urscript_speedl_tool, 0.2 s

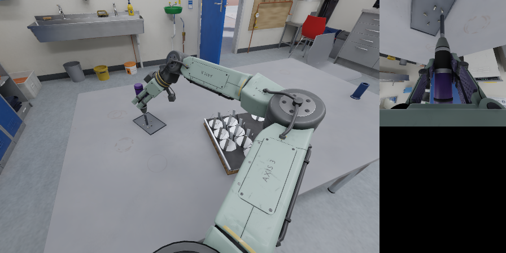R -202 379 582, -69 69 19, -28 -2 -96, 32. Base. Camera 538, 0 67 74, 100 0 0

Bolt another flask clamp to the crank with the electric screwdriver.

speedl(in_tool([0.014, -0.001, 0.015, -0.06, 0.00, -0.06]), a=5)
rq_move(212)
set_base([0.000, 0.000, 0.00])
